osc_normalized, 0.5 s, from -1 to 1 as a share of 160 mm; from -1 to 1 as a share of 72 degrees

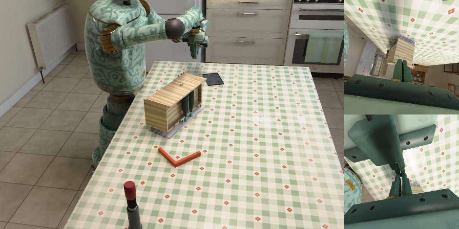R 438 18 974, 0 0 -100, 100 -9 0, 6. L 440 37 953, -7 -82 -57, 100 -9 0, 2. Base. Camera 699 -1741 1723, -18 82 -54, 98 19 -4

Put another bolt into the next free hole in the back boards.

[-0.004, -0.018, 0.022, 0.000, 0.000, 0.000, 0.94, 0.004, 0.035, -0.009, 0.000, 0.000, 0.000, 0.64, 0.000, 0.000, 0.000]
